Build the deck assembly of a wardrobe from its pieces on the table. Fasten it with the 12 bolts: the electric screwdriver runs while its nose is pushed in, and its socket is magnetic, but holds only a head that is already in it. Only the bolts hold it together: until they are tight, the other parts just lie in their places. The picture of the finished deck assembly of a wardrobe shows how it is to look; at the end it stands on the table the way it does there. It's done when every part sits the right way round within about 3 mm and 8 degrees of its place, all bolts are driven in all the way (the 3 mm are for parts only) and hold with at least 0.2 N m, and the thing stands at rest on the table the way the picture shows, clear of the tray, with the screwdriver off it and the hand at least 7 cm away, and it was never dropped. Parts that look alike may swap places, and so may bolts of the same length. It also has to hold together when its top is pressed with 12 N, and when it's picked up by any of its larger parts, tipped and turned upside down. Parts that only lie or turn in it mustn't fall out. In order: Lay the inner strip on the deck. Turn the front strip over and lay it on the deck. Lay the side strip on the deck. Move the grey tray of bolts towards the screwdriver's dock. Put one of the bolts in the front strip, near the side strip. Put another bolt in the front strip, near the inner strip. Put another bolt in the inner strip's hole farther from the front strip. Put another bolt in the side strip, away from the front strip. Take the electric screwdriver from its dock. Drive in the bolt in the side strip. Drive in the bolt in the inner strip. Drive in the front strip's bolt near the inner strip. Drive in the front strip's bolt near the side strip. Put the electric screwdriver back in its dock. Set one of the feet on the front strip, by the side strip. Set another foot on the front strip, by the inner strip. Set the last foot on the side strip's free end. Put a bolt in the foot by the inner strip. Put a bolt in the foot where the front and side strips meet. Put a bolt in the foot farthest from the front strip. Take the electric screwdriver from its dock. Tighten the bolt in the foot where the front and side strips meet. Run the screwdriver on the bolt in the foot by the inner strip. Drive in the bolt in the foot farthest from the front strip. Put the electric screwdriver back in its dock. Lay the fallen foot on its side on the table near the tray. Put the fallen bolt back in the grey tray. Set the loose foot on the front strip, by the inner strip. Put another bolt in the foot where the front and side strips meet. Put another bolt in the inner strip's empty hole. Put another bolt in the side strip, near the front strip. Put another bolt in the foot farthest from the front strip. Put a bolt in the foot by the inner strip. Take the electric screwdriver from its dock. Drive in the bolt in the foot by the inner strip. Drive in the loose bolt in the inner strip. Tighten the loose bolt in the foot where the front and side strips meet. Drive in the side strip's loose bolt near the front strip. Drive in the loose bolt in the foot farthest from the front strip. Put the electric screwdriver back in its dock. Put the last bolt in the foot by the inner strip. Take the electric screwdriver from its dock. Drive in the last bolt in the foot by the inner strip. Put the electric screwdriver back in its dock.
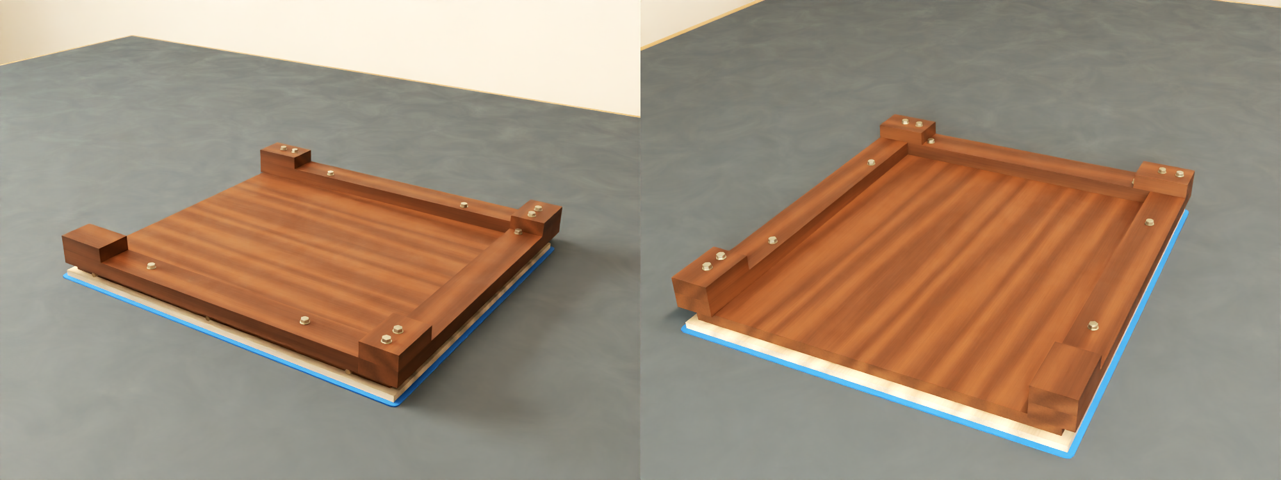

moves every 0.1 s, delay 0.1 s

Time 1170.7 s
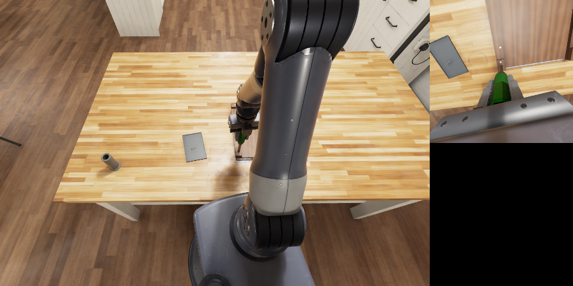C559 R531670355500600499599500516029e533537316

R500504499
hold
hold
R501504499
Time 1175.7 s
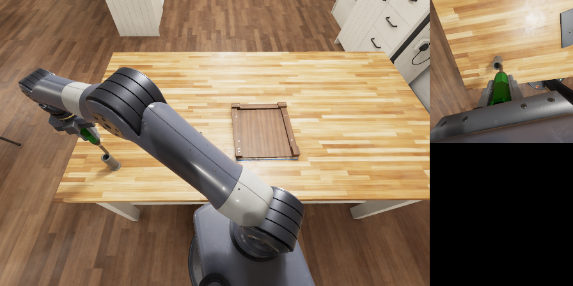C559 R395649342501600499599500516029e467567305

R494497499
hold
R501499499
hold
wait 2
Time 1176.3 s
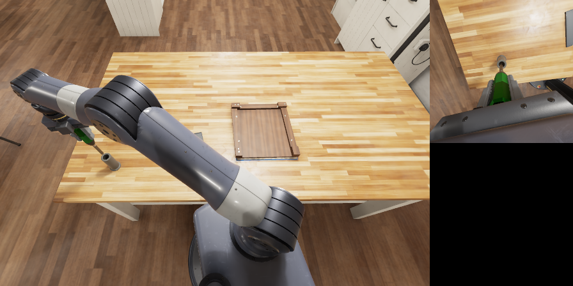C559 R393649342500600499599500516029e466569305

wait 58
R501502499
R501507499
R502513498
R502517498
R502521498
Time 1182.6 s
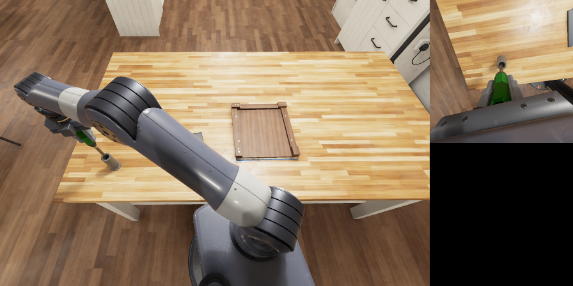C559 R393653342500600499599500516029e466570306

R501524498
R502529498
R502530498
R502526499
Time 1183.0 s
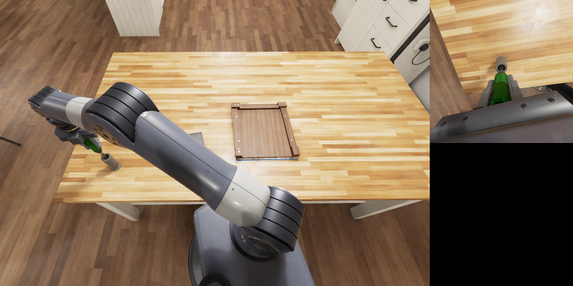C559 R394664341500600499599500516029e464574306

R501521500
R502516500
R502511500
R502506499
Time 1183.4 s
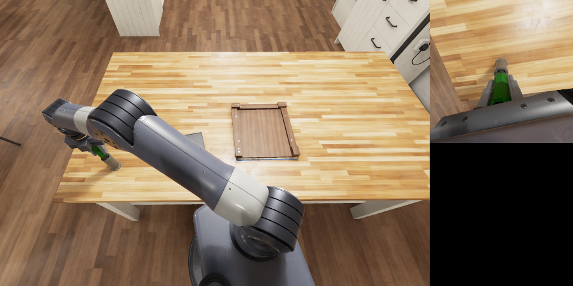C559 R394675341500600499599500516029e462579307

R502503499
hold
hold
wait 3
R502499498500500500520
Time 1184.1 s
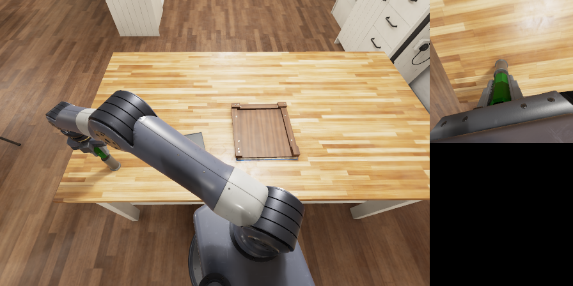C559 R394677342499600499599501516029e461580308

R502500498
hold
hold
R501499500
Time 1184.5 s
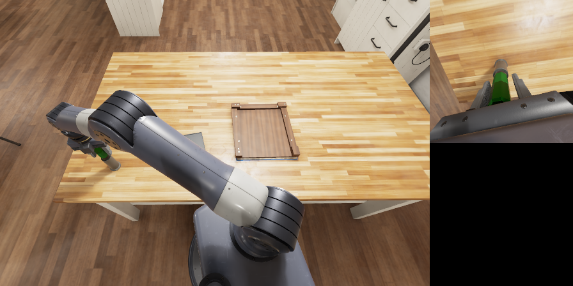C559 R394677341500600499599501516049e461580308

hold
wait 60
R501496499
R501491499
R502483499
